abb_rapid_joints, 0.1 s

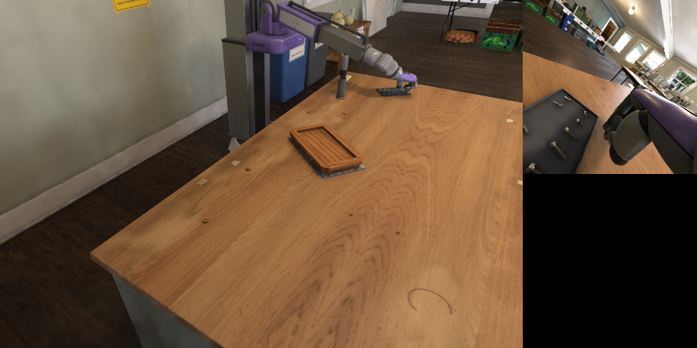R joints 13 78 255 52 -55 -77, 864 -47 23, 21 18 -96, 73 63 27, 0, tips 21 44 80, 18 50 119, 6 37 86, -9 31 78, -20 32 71. Torso joints 595. Base. Camera 1205 -1810 698, -47 67 -58, 82 57 -2
MoveAbsJ [13.1,78.3,255.5,52.4,-54.8,-77.0], vmax, fine, tool0;
g_MoveTo 0.0;
Set_thumb [21.1,44.1,80.4];
Set_index [17.7,49.8,119.3];
Set_middle [6.0,36.6,85.8];
Set_ring [-9.0,31.1,77.7];
Set_little [-19.8,32.0,70.7];
Set_torso [595.0];
Set_base [0.0,0.0,0.0];

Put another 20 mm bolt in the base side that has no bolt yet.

MoveAbsJ [13.1,77.8,256.3,52.7,-54.4,-77.5], vmax, fine, tool0;
Set_thumb [20.8,45.1,80.3];
Set_index [17.8,50.2,119.1];
Set_middle [5.9,35.8,85.9];
Set_ring [-9.0,31.1,77.5];
Set_little [-19.0,32.1,71.2];
